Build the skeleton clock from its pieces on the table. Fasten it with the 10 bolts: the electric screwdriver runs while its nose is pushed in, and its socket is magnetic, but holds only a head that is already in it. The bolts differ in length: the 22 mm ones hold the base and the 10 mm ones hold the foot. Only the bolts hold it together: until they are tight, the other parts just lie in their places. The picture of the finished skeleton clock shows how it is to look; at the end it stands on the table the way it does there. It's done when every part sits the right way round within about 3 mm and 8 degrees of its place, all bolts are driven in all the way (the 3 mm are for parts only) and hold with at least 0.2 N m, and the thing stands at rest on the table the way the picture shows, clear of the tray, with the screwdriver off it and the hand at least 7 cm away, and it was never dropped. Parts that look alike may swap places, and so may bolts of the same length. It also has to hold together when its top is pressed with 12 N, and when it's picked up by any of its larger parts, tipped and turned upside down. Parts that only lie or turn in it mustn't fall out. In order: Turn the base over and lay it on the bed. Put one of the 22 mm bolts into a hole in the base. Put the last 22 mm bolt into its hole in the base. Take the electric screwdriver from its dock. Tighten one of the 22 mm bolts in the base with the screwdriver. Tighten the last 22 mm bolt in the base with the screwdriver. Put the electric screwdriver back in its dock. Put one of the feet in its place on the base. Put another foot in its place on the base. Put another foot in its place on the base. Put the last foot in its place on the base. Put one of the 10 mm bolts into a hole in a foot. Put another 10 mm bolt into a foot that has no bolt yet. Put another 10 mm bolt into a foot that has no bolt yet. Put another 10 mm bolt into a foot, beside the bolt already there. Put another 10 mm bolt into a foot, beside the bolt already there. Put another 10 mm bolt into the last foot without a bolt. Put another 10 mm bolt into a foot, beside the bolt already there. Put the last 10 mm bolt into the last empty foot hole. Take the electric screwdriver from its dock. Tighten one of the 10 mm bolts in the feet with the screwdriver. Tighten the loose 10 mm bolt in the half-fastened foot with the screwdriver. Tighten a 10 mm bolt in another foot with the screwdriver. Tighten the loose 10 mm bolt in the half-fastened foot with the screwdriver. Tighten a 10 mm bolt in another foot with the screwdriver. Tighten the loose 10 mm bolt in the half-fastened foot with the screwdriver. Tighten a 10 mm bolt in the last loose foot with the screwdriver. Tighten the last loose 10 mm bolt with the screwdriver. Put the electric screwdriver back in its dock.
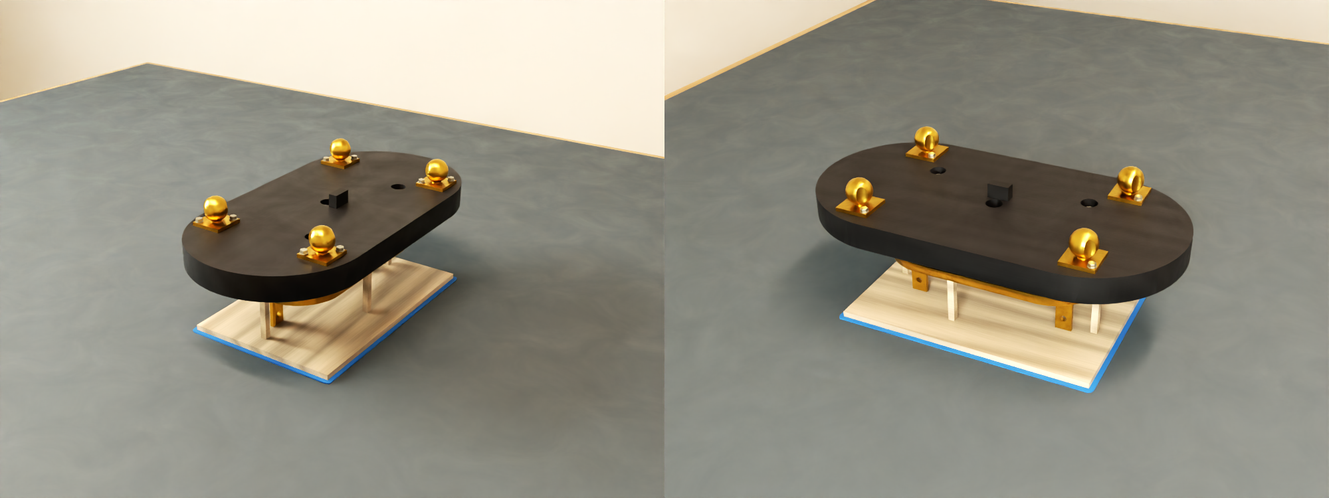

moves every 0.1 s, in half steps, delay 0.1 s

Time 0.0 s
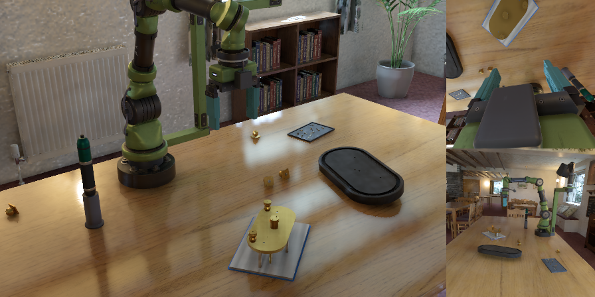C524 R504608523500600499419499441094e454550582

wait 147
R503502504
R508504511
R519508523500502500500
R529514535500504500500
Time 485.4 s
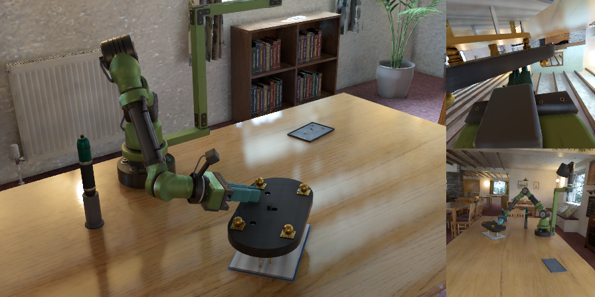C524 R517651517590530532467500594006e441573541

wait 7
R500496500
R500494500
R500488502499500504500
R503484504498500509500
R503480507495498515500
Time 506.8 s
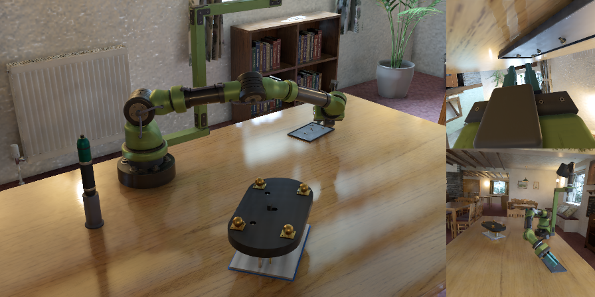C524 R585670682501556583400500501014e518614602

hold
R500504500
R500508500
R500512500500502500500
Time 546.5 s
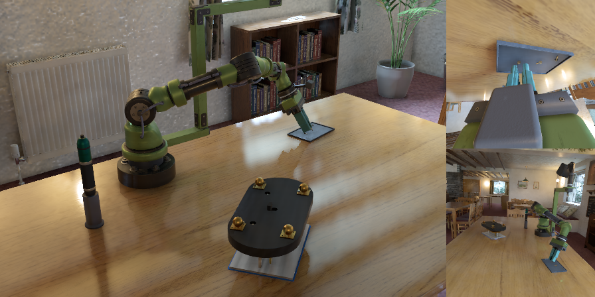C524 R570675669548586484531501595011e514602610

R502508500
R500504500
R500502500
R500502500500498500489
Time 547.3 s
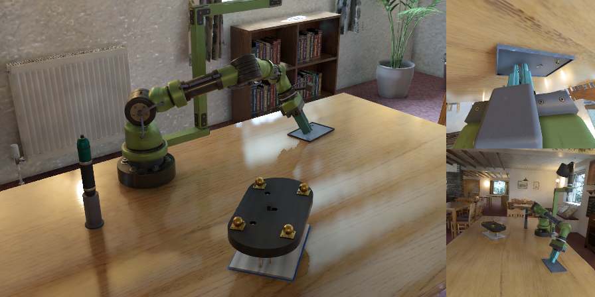C524 R570677669548586484530501595006e515603610

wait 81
R500498500
R500496500
R500494498
R504488497502502500500
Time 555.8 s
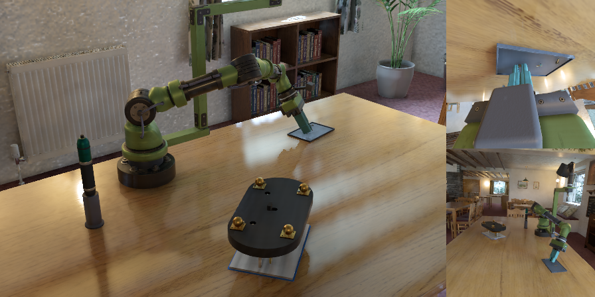C524 R570676669548586484530501595006e515603610

R509482494
R524476485503500495500
R538470474506500489500
R551468460510502486500
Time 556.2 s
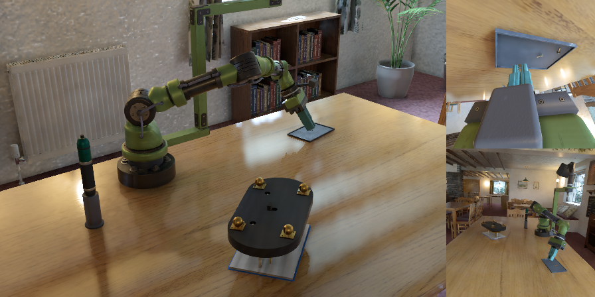C524 R574672667550585486531498595006e514601608

R561466448511502484500e500492447
R568462438510502480500
R571462433510502478500
R570460430510500476500e495496440
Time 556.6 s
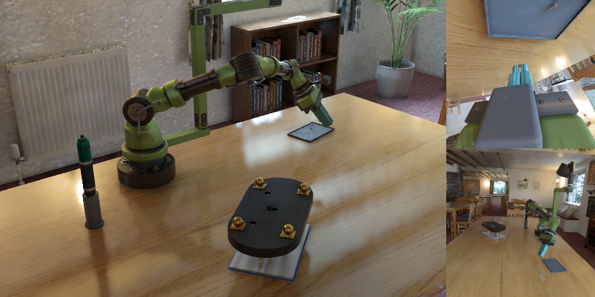C524 R588664655561579491531486594006e514599597

R568458428508498476500
R561456427506498478500
R555454424506496478500e484494440
R549454417504494477500
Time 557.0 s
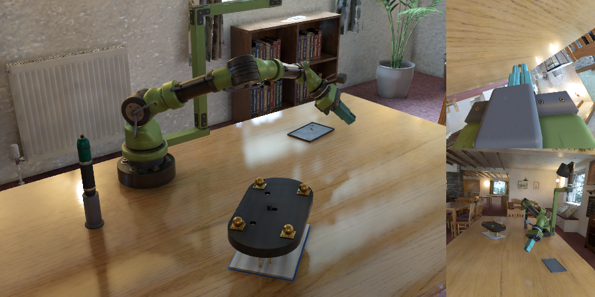C524 R602654639573568496527476593006e512597584

R544454412502494477500
R536452414500492478500e474496438
R528454415498492480500
R521456410496490480500
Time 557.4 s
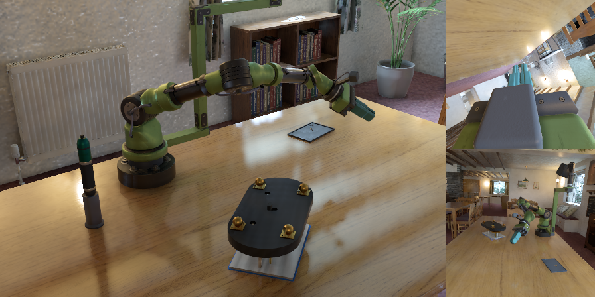C524 R611644620584555501517471594006e507596570

R515456408494488481500
R508458405491488483500e458498439
R500460404489488486500
R492466406490486488500
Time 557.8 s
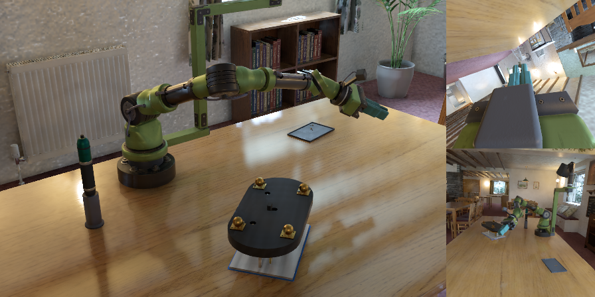C524 R613635599590543506505475597006e498594556

R484470405488484490500
R472478406484484493500
R462482409483484495500
R455490413484484499500
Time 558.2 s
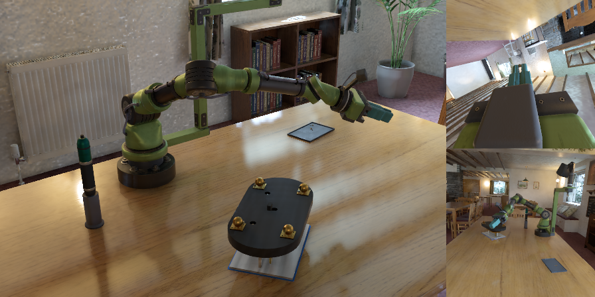C524 R608629579592538513492486599006e486590546

R449494416484484501500
R441498418482486503500
R434504419483486507500
R429512426486486511500
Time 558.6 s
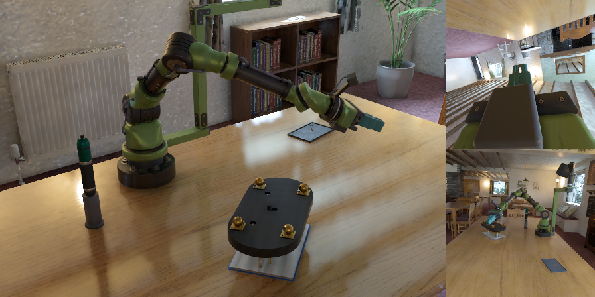C524 R596628560589542518481499598006e474575549

R426518433486488513500
R424522433487488515500
R422522435487488517500
R417522441489490518500
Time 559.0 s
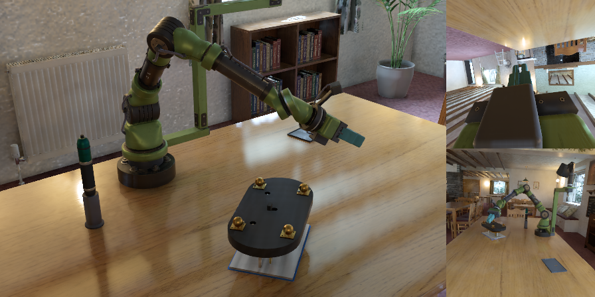C524 R580632544583552521471507596006e467567554

R412526446490492520500
R411528448492492520500
R407530453492492522500e472490501
R404530455494494523500
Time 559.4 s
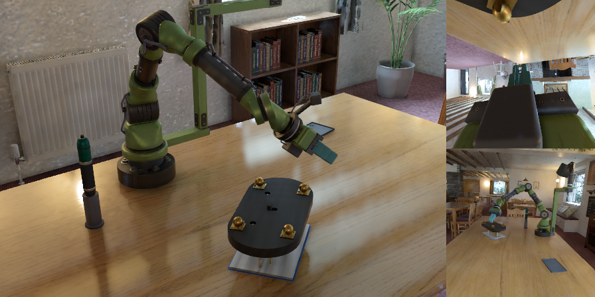C524 R560637532573565521464510593006e461563556

R405528459494496523500
R403526462496496523500
R403526464499498525500
R409526471499498525500
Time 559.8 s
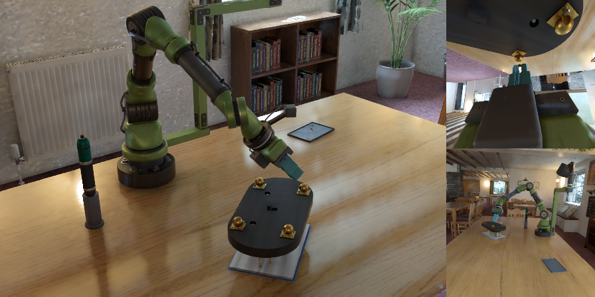C524 R538643523560577520460507592006e455561558

R418524475498498521500
R433524480499500516500
R448522485500500512500
R468520492502500508500
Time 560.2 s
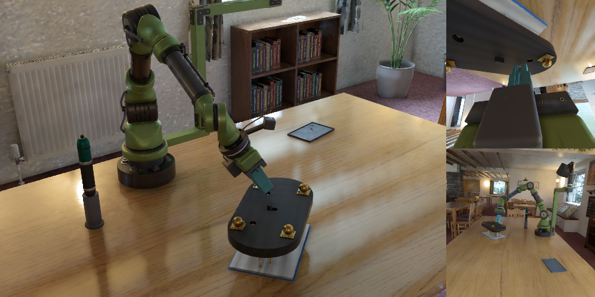C524 R521648517548585520460502591006e452560559

R485518497501500504500
R496516499
R500512498
hold
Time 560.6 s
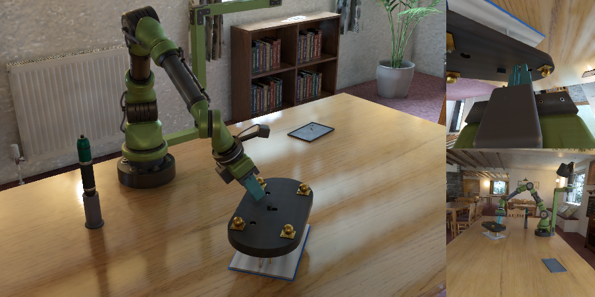C524 R518651517546586520459500591006e452560557

R502502500500500500514
R502500500500500502507
hold
hold
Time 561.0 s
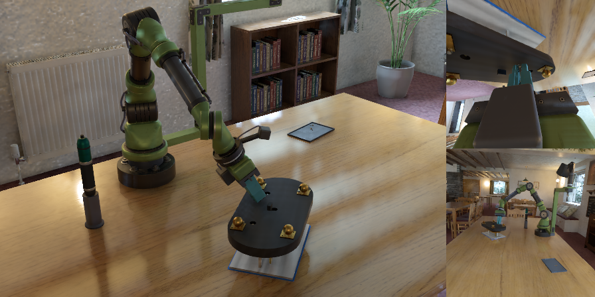C524 R518652516545587520459500591014e452561557

hold
hold
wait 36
R500496500
R502492502498500500500
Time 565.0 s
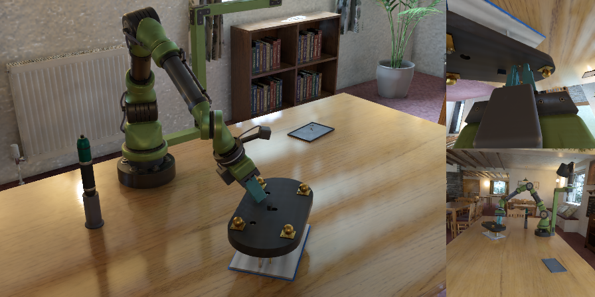C524 R518652516545587520459500591013e453561557

R509488502496500501504
R520480506493498503500
R531474510489498508500
R546472516486498511500
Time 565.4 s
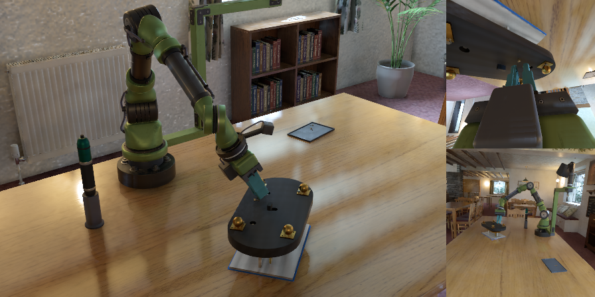C524 R520649517544588518459502591014e453559559

R559470521480498514500
R569476521477498517500
R576486522475498517500
R574500524475500517500
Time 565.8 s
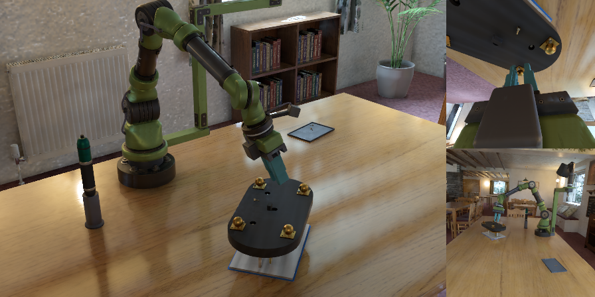C524 R533643521535594506457510590017e461558566

R568508524477500517503
R555516520480498512500
R541520514485498509500
R526520509491500506500e524514499
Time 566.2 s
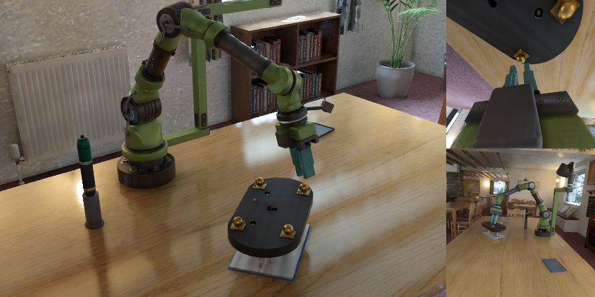C524 R548644526524597489454521586017e473560570

R513518504494500503496
R504514501
R502508502
R500504500
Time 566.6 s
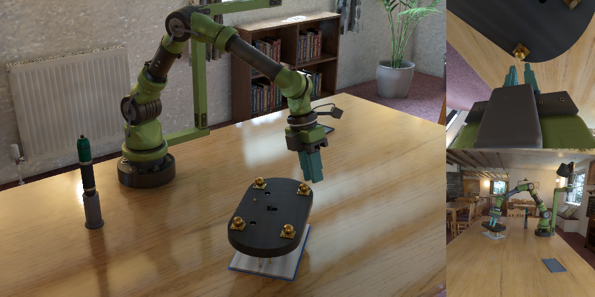C524 R552648527521597485453523585014e477562570

hold
hold
hold
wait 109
R498504500
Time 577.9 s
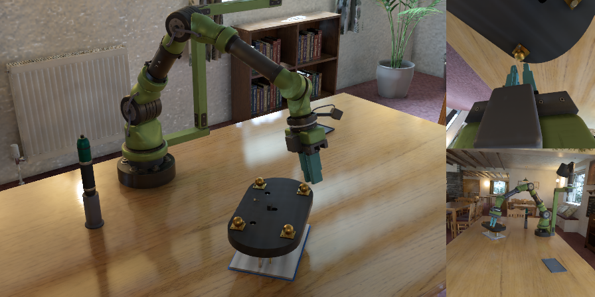C524 R552648527521597485453523585014e477563570

R498506500
R498508500
R498508500
R496508501
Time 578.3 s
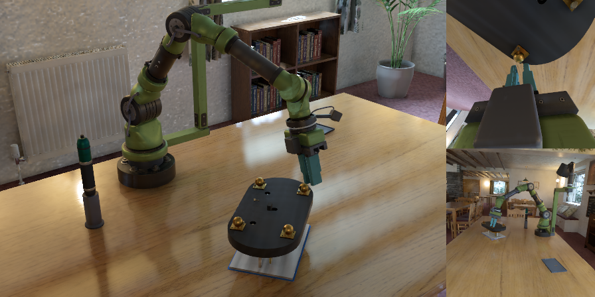C524 R551650527521597485453523585014e477563570

R496506501
hold
R500502498
hold
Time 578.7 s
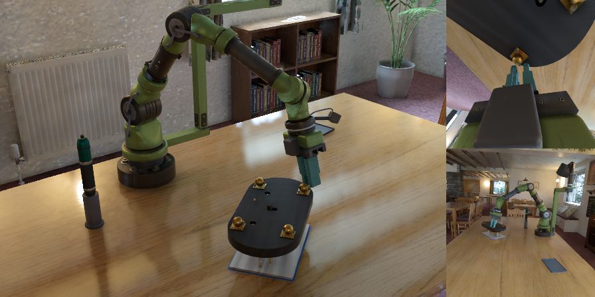C524 R551651528521597485453523585014e477563570

R500500500
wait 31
R500502500
R500502500498500502500
R498502500
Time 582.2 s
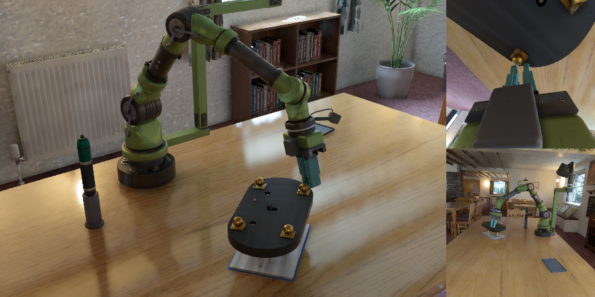C524 R551651527521597485453523585014e477563570

R500502500
hold
R500500500500500500486
hold
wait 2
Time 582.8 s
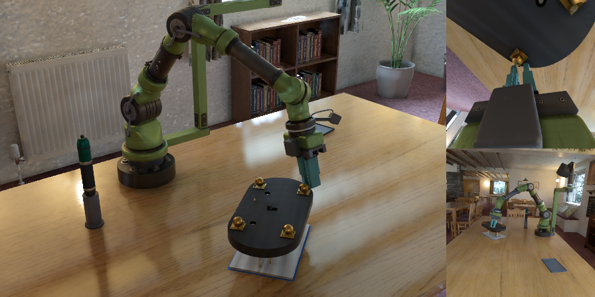C524 R551651527520597484453523585014e477563570

hold
hold
hold
hold
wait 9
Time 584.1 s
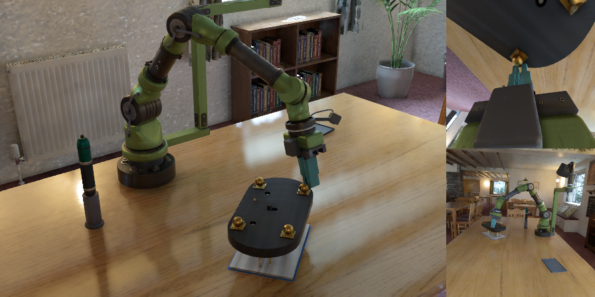C524 R550651527520597484453523585006e477563570

hold
hold
hold
hold
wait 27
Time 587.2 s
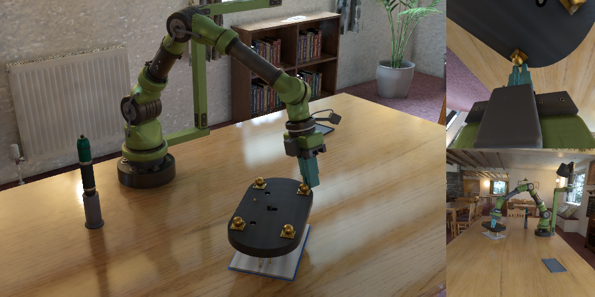C524 R550651527520597484453523585006e477563570

hold
hold
hold
hold
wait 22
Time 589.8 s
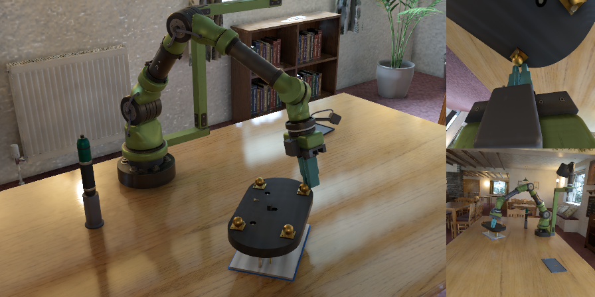C524 R550651527520597484453523585006e477563570

R500498500
hold
R502496500502500502500
R502498500503500507500
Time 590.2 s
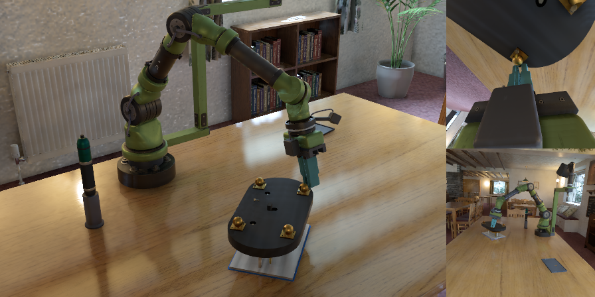C524 R550651527520597484453523585006e477563570

R500500500504500511500
R500500500507500513500
R500500500507500515500
R500500500507500515500
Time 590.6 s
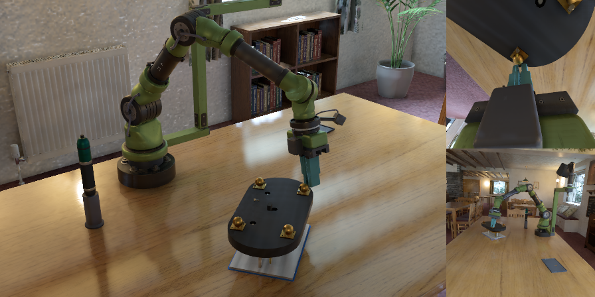C524 R551651527512598488452517586006e480565568

R502502500507502515500
R500502498507502513500
R500500498505500513500
R500500500505500515500
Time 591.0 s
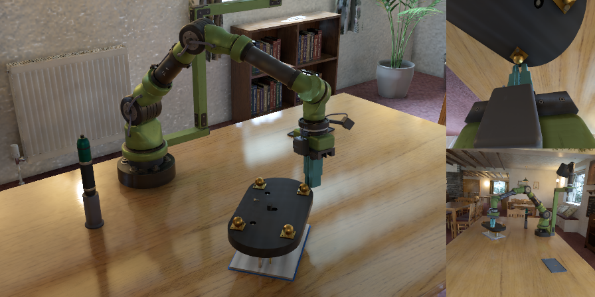C524 R551651527501600493451507587006e485570566

R500500502507500515500
R500500500506500511500
R500502500503502507500
R500502500
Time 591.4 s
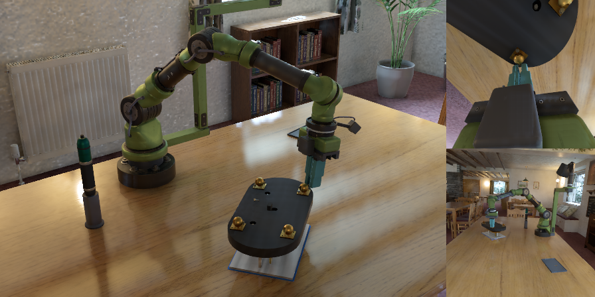C524 R551651527491600497451498587006e490575565

hold
hold
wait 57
R500500500502498500500
R500500500504498499500
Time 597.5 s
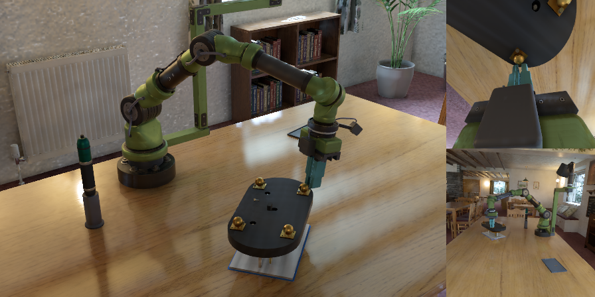C524 R551651527489599498452497587006e491576565

R500500500504498499500
R500500500506496497500
R500500500506496497500
R500502500
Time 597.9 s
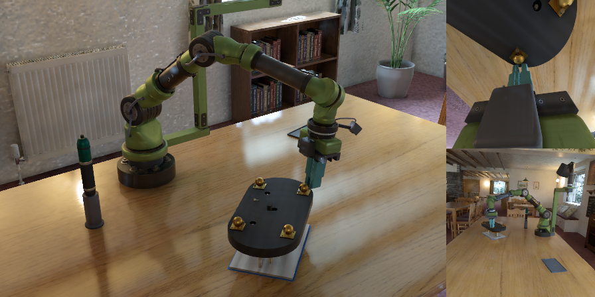C524 R551651527491600502449494586006e490576564

R502504500
R502504500
R500504500
R500502500
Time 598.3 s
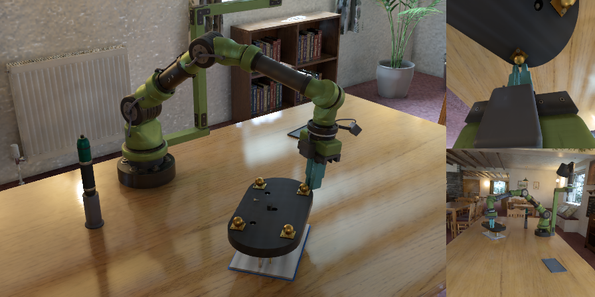C524 R551652527491600502449493586006e490577563

hold
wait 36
R500502500
R500504500
hold
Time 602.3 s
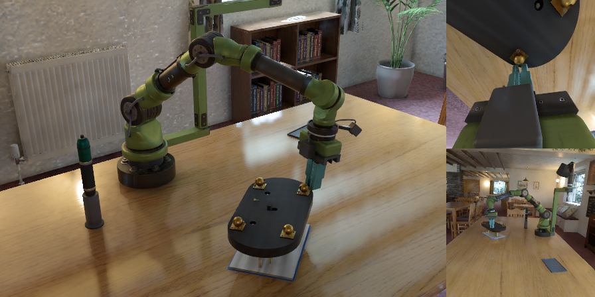C524 R551652527491600502449494586006e490577563

R500502500
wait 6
R500500500500500500514
R500500500500500500506
hold
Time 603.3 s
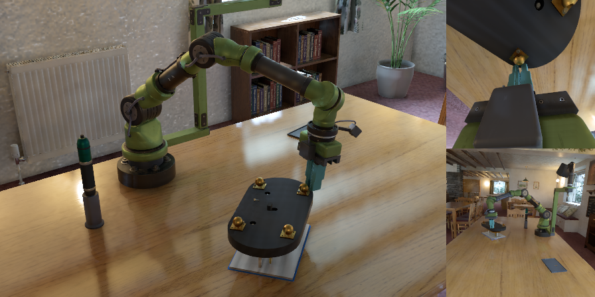C524 R551653527491600502449494586006e490577563

hold
hold
hold
hold
